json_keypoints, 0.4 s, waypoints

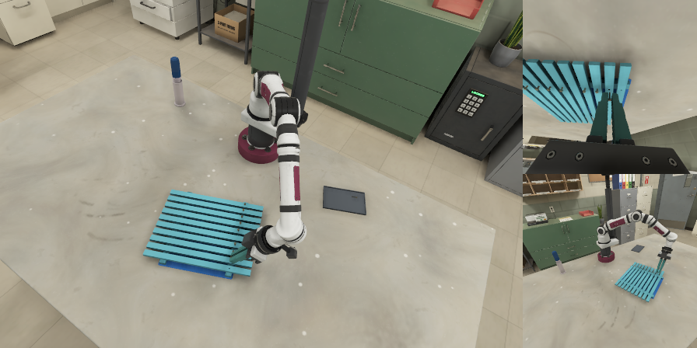R 452 205 52, 18 -49 -85, 94 34 0, 6. Camera 809 435 902, -59 -30 -75, -54 84 9
{"arm": {"points": [430.0, 264.8, 153.7, 439.5, 201.0, 51.7, 464.0, 209.8, 51.7]}}

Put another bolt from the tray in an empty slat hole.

{"arm": {"points": [428.6, 262.8, 150.2, 440.7, 200.9, 47.7, 459.5, 207.7, 47.7]}}
